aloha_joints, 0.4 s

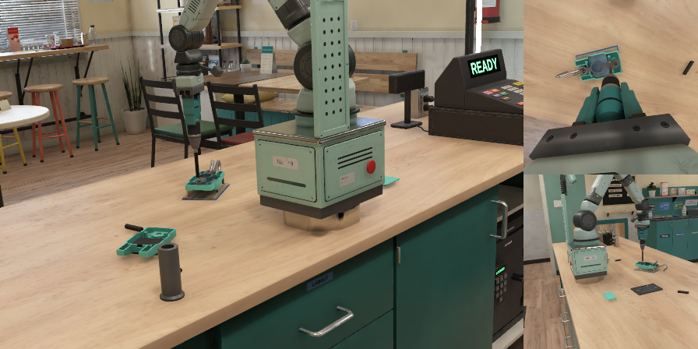R joints -11 27 0 117 0 36 -20, 411 46 224, -1 0 -100, -50 86 1, 37. Camera -1038 1251 552, 68 -69 -26, -72 -69 -5
[-0.188, 0.475, -0.007, 2.045, 0.006, 0.626, -0.350, 0.39]

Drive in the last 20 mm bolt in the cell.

[-0.190, 0.479, -0.009, 2.050, 0.004, 0.612, -0.348, 0.00]
